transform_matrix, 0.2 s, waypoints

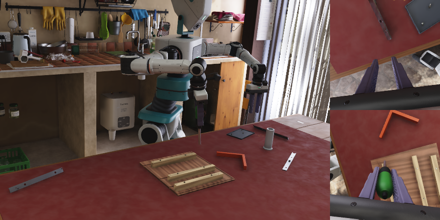R 291 -485 207, 4 27 -96, 45 -87 -23, 30. L 482 199 91, -1 1 -100, -76 -65 0, 34. Base. Camera 589 -1949 702, -29 91 -29, 95 31 5
right matrix: 0.894 0.446 0.041 0.291 0.420 -0.866 0.272 -0.485 0.157 -0.226 -0.961 0.207; gripper: 0.030
left matrix: 0.651 -0.759 -0.006 0.482 -0.759 -0.651 0.007 0.199 -0.009 0.000 -1.000 0.091; gripper: 0.034
base: 0.000 0.000 0.000

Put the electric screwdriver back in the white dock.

right matrix: 0.893 0.448 0.046 0.326 0.415 -0.859 0.300 -0.447 0.174 -0.249 -0.953 0.215; gripper: 0.000
left matrix: 0.702 -0.712 0.000 0.501 -0.712 -0.702 0.000 0.177 0.000 0.000 -1.000 0.085
base: -0.001 0.000 0.001
